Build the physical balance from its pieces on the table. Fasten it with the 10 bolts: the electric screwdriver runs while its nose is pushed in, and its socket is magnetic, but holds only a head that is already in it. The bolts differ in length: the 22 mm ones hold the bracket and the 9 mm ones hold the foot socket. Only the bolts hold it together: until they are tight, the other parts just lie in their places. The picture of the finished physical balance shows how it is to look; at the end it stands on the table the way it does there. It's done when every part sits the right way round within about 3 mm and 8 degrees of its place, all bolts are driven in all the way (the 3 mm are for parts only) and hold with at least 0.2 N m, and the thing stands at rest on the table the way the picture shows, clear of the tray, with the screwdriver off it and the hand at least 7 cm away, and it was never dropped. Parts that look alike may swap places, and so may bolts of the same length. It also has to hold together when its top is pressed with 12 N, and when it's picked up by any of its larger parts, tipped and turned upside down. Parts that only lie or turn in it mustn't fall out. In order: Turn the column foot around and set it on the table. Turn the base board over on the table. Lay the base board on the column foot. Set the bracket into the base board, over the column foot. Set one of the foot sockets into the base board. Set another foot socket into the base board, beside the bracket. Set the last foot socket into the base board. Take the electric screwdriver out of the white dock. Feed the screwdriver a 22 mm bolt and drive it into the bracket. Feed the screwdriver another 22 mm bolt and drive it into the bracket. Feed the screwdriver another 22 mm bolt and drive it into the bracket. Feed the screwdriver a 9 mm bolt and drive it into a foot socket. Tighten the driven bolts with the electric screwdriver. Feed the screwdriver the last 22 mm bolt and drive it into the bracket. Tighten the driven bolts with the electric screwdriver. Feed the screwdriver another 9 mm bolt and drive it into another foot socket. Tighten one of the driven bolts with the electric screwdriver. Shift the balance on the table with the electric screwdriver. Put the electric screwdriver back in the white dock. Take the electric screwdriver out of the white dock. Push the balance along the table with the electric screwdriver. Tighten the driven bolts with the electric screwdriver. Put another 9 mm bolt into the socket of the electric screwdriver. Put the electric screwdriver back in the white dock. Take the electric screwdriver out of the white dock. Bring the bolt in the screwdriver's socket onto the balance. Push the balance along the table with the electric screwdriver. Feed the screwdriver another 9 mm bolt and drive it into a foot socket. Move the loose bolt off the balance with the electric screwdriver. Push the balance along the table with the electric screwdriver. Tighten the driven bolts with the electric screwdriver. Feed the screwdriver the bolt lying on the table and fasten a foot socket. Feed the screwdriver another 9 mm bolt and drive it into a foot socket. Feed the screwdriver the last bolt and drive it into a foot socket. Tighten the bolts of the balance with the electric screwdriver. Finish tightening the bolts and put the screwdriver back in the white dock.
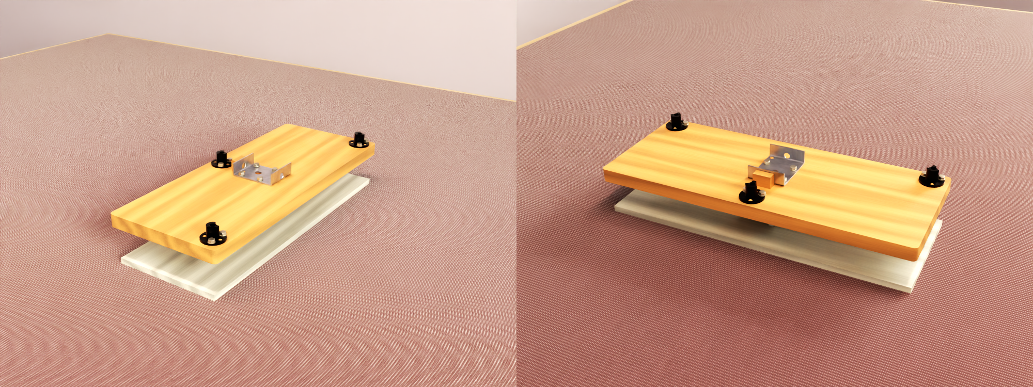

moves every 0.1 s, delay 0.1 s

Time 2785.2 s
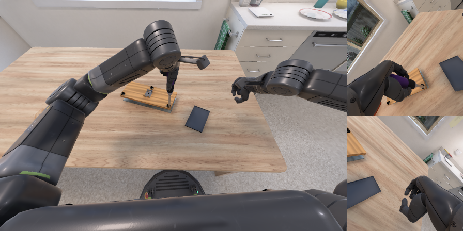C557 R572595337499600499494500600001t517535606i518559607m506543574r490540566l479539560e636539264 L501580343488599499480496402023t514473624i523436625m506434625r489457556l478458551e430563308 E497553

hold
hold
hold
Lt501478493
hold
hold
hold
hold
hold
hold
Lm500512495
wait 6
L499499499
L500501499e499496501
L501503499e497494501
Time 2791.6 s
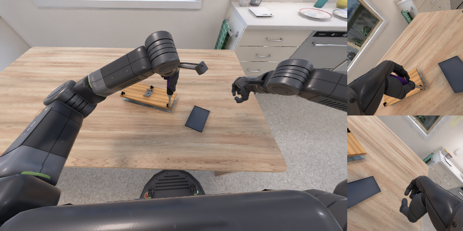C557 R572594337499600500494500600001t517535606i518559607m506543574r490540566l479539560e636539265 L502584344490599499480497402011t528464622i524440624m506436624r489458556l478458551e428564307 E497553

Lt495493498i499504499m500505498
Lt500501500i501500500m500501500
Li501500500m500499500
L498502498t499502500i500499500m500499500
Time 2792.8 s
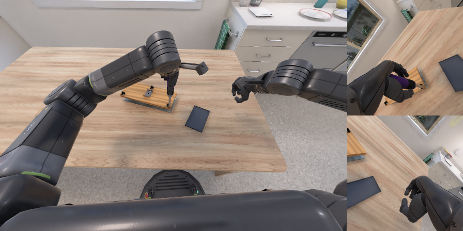C557 R572594337499600500494500600001t517535606i518559607m506543574r490540566l479539560e636539265 L501584344488599499480497402036t515481625i523429625m506429625r490460563l478461556e429564308 E497553

Lr500499507
Lt498498500r500499505l500500502
Lt500497500l500500502
Lt502497500r500499502
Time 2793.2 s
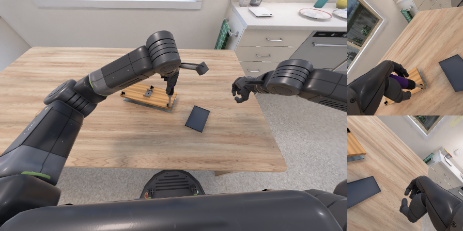C557 R572595337499600500494500600001t517535606i518559607m506543574r490540566l479539560e636539265 L501584344488599499480497402037t508481625i523429625m506429626r490460570l479461558e429564308 E497553

Lt503497500
Lt504497499r500500499
Lt504497499
Lt503497499r501501499
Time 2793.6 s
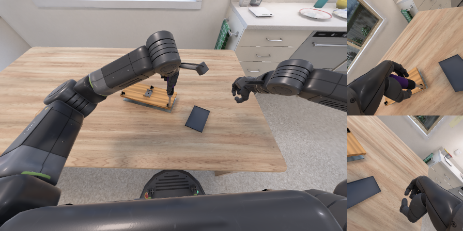C557 R572594337499600500494500600001t517535606i518559607m506543574r490540566l479539560e636539265 L502584344488599499480497402034t512478624i523429625m506429626r490459570l479461560e429564308 E497553

Lt502498500r500500499
Lr500500499
Lt501499500
Lr500500498
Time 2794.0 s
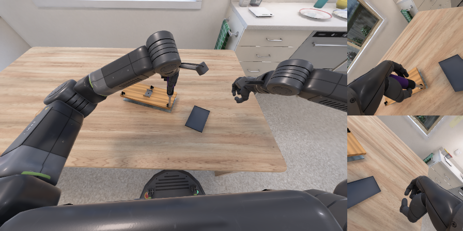C557 R572594337499600500494500600001t517535606i518559607m506543574r490540566l479539560e636539265 L502584344488599499480497402032t515477624i523429625m506429626r490460569l479461560e429564308 E497553

hold
Lr500500497
hold
Lt500500501r501500497
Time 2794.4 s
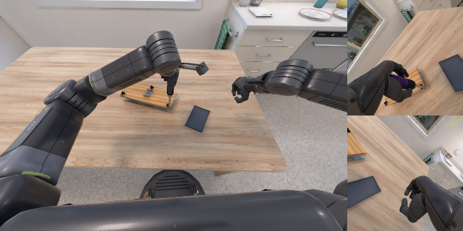C557 R572594337499600500494500600001t517535606i518559607m506543574r490540566l479539560e636539265 L502584344488599499480497402032t515476624i523429625m506429626r490460568l479461560e429564308 E497553

Lr501500497
L499501499
L499500499r500500497
L496498501498500498500
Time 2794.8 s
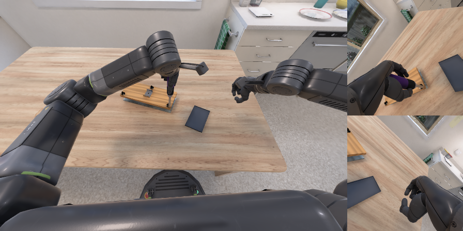C557 R572595337499600500494500600001t517535606i518559607m506543574r490540566l479539560e636539265 L501584344488599499480497402033t516477625i523429625m506429626r491460567l479461560e429564308 E497553

L491496503495500496500t499500499e491498498
L490496504495500496500
L494497503
Lt499499500
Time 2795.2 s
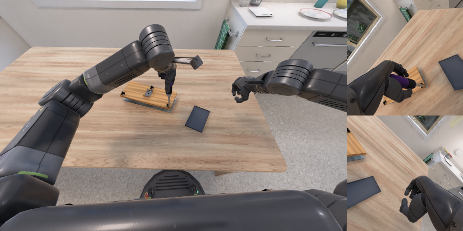C558 R566599337500600499495500600001t517535606i518559607m506543574r490540566l479539560e629544263 L492588345492599494479492402033t515477624i523429625m506429626r490460565l479461560e419568307 E497553

L500500499
hold
L499501499r499500500
hold
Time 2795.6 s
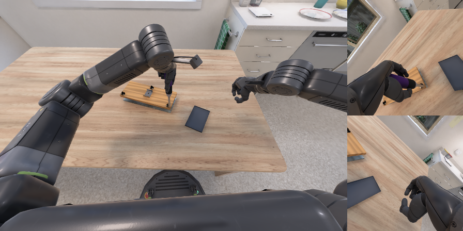C557 R572595337499600500494500600001t517535606i518559607m506543574r490540566l479539560e636539264 L499584345492600494480493402032t515477624i523429625m506429626r490460565l479461560e426564307 E497553

hold
hold
hold
Lr501500501
